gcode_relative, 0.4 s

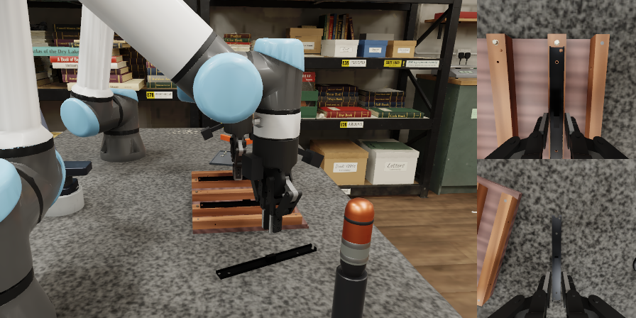R 453 -257 87, 0 0 -100, 38 -92 0, 16. L 424 96 57, -1 0 -100, -4 100 0, 24. Camera 337 -841 379, 9 95 -30, 100 -9 1

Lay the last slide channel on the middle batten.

T1 G91 G1 X1.3 Y0.3 Z-45.6 A0.0 B0.0 C0.0 S15.4
T2 G91 G1 X0.0 Y-0.1 Z0.0
